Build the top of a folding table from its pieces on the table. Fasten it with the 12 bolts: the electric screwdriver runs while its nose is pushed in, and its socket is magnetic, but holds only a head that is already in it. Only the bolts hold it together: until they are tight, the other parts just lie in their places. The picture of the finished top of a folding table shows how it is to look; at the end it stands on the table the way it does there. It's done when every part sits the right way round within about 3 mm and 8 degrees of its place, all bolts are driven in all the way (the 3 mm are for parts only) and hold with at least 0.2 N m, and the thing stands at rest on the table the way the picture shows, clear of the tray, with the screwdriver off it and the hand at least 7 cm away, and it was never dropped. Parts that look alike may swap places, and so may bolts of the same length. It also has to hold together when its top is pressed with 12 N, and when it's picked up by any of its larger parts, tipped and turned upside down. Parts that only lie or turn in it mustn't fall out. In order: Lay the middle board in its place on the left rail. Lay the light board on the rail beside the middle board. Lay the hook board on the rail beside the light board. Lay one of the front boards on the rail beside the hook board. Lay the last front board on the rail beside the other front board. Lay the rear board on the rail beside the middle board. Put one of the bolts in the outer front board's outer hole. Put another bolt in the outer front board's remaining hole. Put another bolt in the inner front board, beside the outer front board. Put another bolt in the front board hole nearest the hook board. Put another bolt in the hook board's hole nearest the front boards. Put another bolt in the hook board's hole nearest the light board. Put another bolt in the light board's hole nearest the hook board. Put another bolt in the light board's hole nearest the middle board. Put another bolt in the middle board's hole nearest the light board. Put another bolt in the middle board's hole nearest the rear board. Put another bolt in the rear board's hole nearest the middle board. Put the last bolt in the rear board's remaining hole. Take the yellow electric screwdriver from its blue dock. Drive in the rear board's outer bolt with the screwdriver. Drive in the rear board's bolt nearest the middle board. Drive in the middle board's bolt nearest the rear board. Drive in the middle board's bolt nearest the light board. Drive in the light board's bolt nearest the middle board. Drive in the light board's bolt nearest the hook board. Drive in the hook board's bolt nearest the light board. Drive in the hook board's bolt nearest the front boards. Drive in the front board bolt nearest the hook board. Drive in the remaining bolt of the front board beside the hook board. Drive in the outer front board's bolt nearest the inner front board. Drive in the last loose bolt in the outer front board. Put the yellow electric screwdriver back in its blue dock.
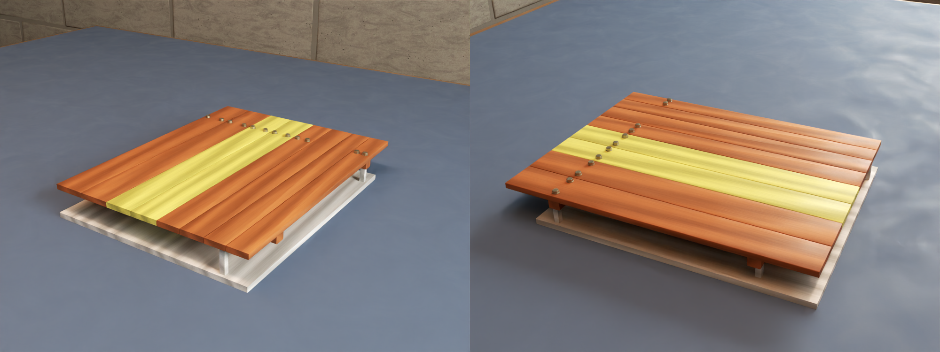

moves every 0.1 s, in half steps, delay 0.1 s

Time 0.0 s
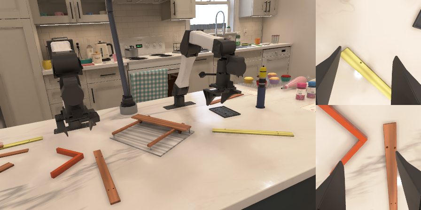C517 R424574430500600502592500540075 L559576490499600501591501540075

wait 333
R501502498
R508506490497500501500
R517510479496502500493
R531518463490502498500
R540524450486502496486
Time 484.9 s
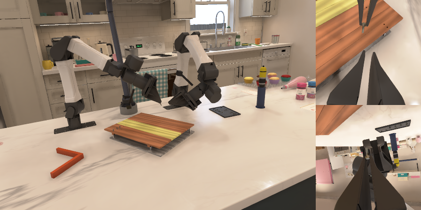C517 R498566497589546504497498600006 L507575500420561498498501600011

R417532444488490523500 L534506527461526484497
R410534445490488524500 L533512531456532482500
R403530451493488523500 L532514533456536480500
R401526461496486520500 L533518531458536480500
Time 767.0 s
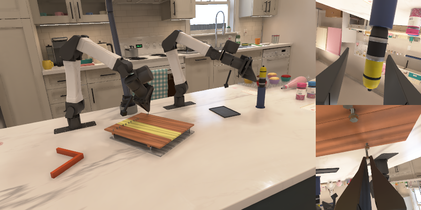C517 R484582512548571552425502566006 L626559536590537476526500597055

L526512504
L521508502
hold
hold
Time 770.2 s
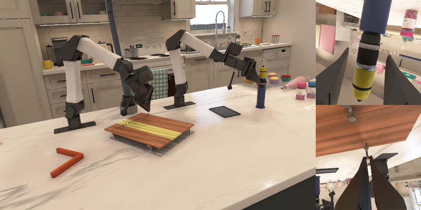C517 R484583513548571552425502566006 L631562537590537478523501597055

R499510502
R501510503
R499510502499500502500
R498510499
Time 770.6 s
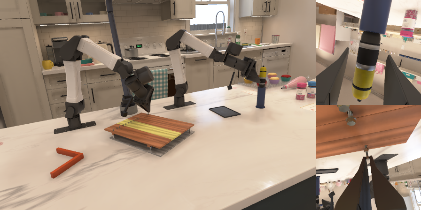C517 R485584513548571552425502566006 L631562537590537478523501597055

R498512499
R497514501
hold
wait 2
R496514500
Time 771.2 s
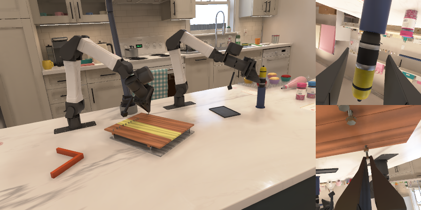C517 R485584513548571552425502566006 L631562537590537478523501597055

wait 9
R496512498
R497500497500500500500
R499488497501500498500
R498482495
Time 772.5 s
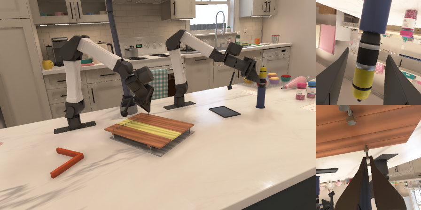C517 R485583512548570552425503566006 L631562537590537478523501597055

R499480491
R502486496
R502498505499498497500
R502506505
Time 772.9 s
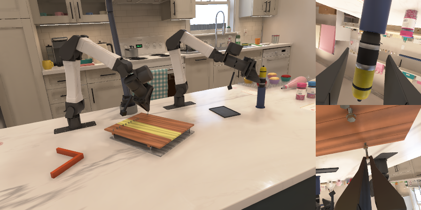C517 R484582512548571552425502566006 L631562537590537478523501597055

R500512504500500500500
R498512506499500502500
R498510506
R498510504
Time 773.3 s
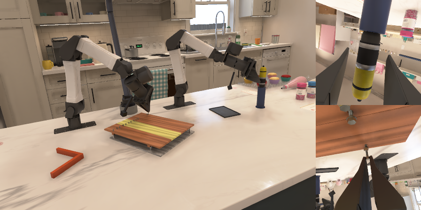C517 R484583513548571552425502566006 L631562537590537478523501597055

R500510500
R500510500
R501512503
R500512500
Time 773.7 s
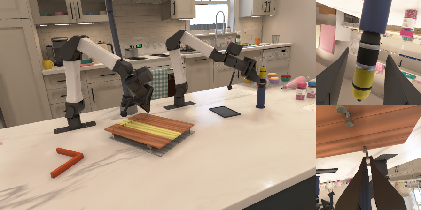C517 R484584513548571552425502566006 L631562537590537478523501597055

hold
R499512502
hold
hold
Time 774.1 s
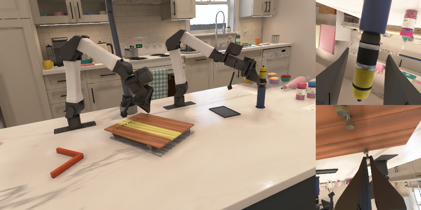C517 R484584513548571552425502566006 L631562537590537478523501597055

hold
hold
hold
hold
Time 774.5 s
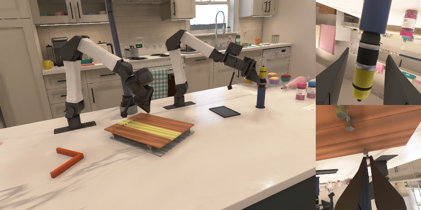C517 R484584513548571552425502566006 L631562537590537478523501597055

hold
hold
hold
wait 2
R501508498
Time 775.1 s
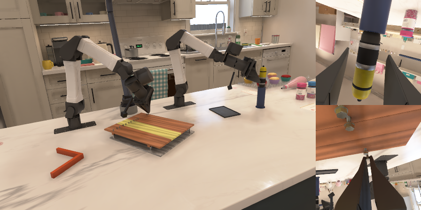C517 R484584513548571552425502566006 L631562537590537478523501597055

R501510498
R500508500500500500500
R500506500
R500506500500500500515
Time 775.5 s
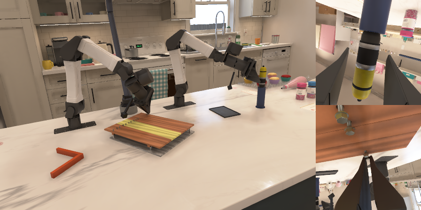C517 R484585513548571552425502566006 L631562537590537478523501597055

R500504500500500500505
hold
hold
hold
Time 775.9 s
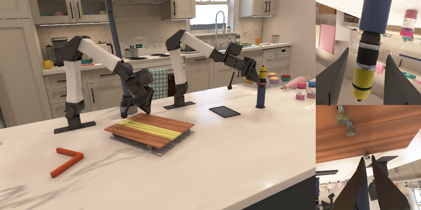C517 R484585513548571552425502566011 L631562537590537478523501597055

hold
hold
hold
hold
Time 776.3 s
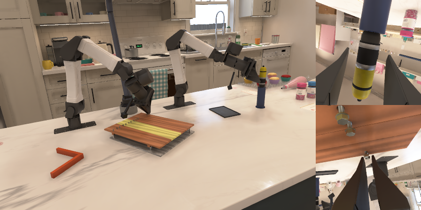C517 R484585513548571552425502566011 L631562537590537478523501597055

hold
hold
hold
hold
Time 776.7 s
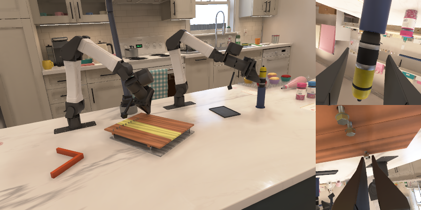C517 R484585513548571552425502566011 L631562537590537478523501597055

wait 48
L506498496
L509502493498500499500
L518504492
L525504491498500499500
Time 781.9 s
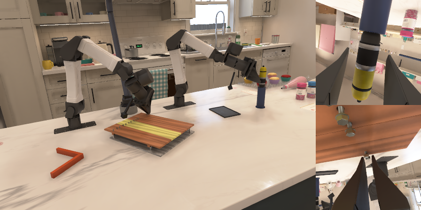C517 R484585513548571552425502566011 L631562536590537478523502597055

L529502488
L527502487497502497500
L522502490
L514502488
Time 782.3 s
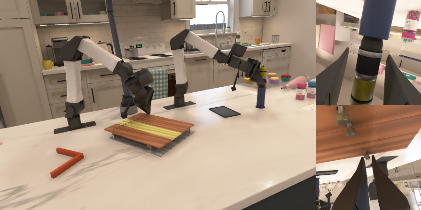C517 R484585513548571552425502566011 L636564535590536477523502597055

L510498498
hold
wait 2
L504496495498500499460
L506496496498500499460
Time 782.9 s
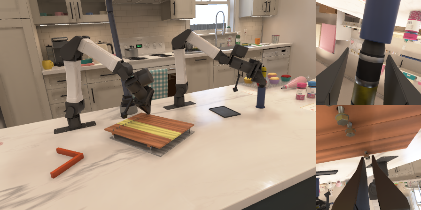C517 R484585513548571552425502566011 L637564534590536477524502597055

L504496500498500499460
L502498494498502499490
L501498492500502500490
L501498492500502500490
hold
L502498494498502499500
hold
L501498492
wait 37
R500500500 L502494494
R501492498 L506478496498500495500
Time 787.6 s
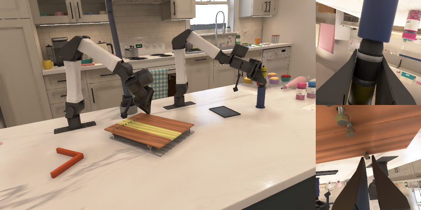C517 R484585513548571552425502566011 L638564535590536477523502597032

R502480496499500497500 L509460495496500488500
R501470498492496494500 L511436494495500485500
R499464491485496489497 L515410491493502480500
R494464489476494486507 L516390492
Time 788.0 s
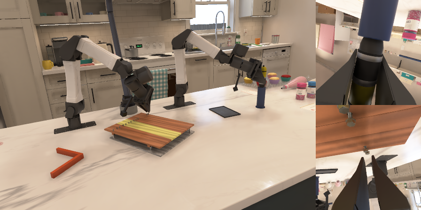C517 R484582512548572550424505565011 L638563535590537478523502597032

R488468488466490484497 L515378489
R478480491456486480500 L515370495
R470492494451486477500 L512364496
R464500498448486478500 L509362493
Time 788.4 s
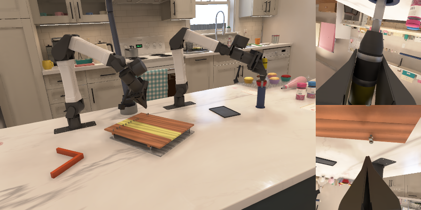C517 R481577510555576535422530555000 L638550534591536477523502597032

R461500499446484478500 L506364490
R459498500447484476500 L500374480495506481500
R457498499450486475500 L489388465497514481500
R460504496455488477500 L476410442498524484500
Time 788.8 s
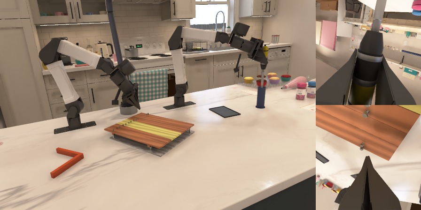C517 R473577510563576513424558530000 L637536532590536475526502597032

R468510493463490480500 L467430423498532484500
R478518495474492485500 L455448410499538487500
R487524499484494491500 L446456406499540487500
R494528500 L440458406499542487500
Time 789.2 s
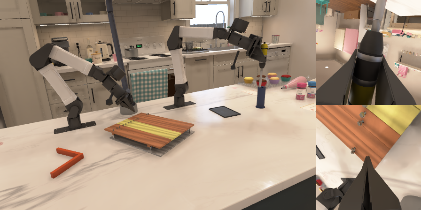C517 R466580509571571500430570511000 L628534518581540458546500589032

R494532500497498501500 L435458410497544486500
R491534501499498508500 L431464415497544486500
R485534500497498512500 L428468418496544488500
R476540501498498516500 L424470423498544488500
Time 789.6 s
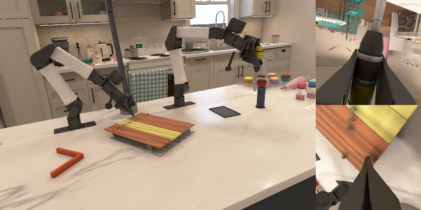C517 R465585509571571499430570510000 L613536501565542437570497571032

R466554494497498523500 L420470428496544488500
R456562492497498529500 L410472435494544489500
R448570494497498533500 L404474440494546489500
R445572492497498533500 L402474444494546489500
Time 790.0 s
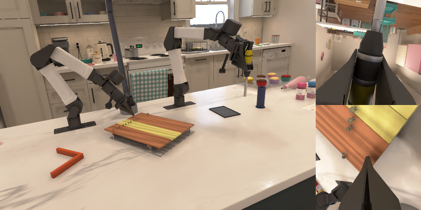C517 R465586509570572500429569510000 L595539489543546423588497547032

R443572491496498535500 L401472446491546490500
R441576491 L400474448491546490500
L400474450490548492500
L398474458490548492500
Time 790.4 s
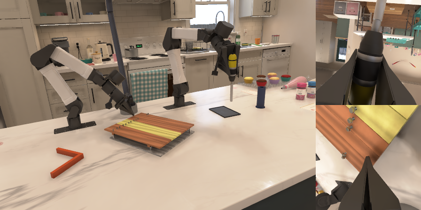C517 R465586510570572500428569510000 L574541480518549414598496518032

L397474466490548494500
L392476473490548494500
L390478478487548495500
L388476488487548495500
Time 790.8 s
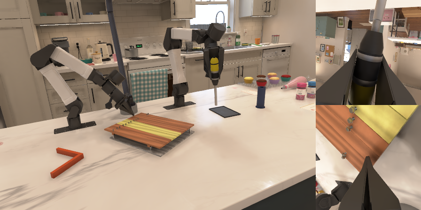C517 R465586510570572500428569510000 L553543475490550414599497486032

L389474497486550496500
L388474503486550498500
L388478510487550501500
L389482517487550501500
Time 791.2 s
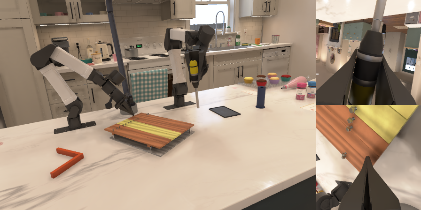C517 R465586510570572500428569510000 L531544477462549422590498456032

L388480525487550501500
L387476531486550503500
L390472536485552505500
L392474546484552506500
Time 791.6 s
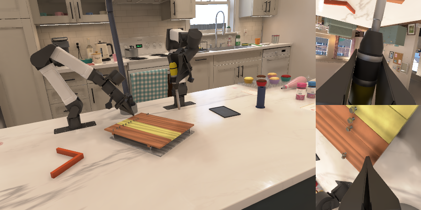C517 R465586510570572500428569510000 L510545483438548438571500430032

L395474554485552509500
L399476560487552510500
L407476563486550512500
L417482565488548512500
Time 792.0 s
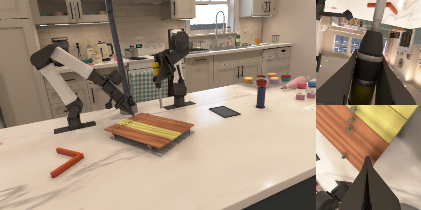C517 R465586510570572500428569510000 L490545495419543461544501410032

L433490563488544512500
L448498548489534511500
L462504534490524509500
L476504516488514508500
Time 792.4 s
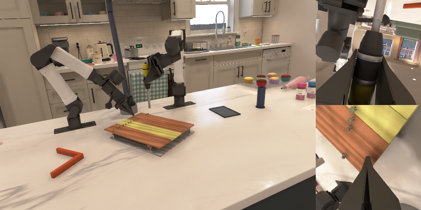C517 R465586510570572500428569510000 L479548506410539481521502402032

L485500505
L489492500
L492486499
hold
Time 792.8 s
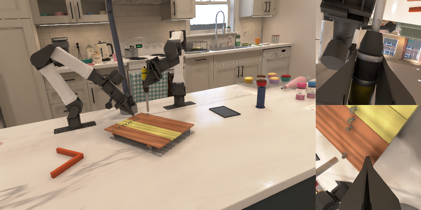C517 R465586510570572500428569510000 L477552508409539483519501402032

L490478498491506507500
hold
hold
L493476497
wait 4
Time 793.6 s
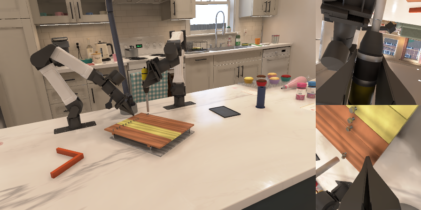C517 R465586510570572500428569510000 L477553508409539483519502402032

hold
hold
hold
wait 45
L491478496
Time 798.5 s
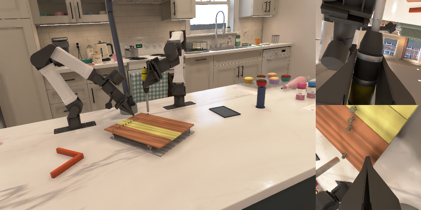C517 R465586510570572500428569510000 L477553508409539483519502402032

L490480492491504507500
L491484490492504508500
L493488495495504507500
L492490499
L492488499495504507500
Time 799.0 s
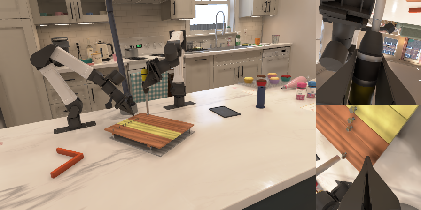C517 R465586510570572500428569510000 L477554507409538483519502402032

L494494498498502506500
L498500499499502502500
L499502502498502499500
L500502504
